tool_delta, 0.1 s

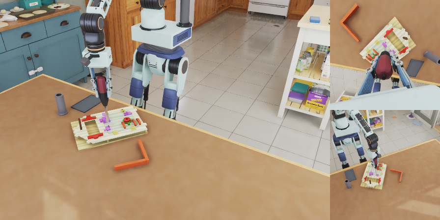R -250 571 1022, 2 100 1, -100 2 7, 34. Base. Camera 773, 0 54 84, 100 0 0

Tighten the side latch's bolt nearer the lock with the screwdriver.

R500500498500500500466 B500500500
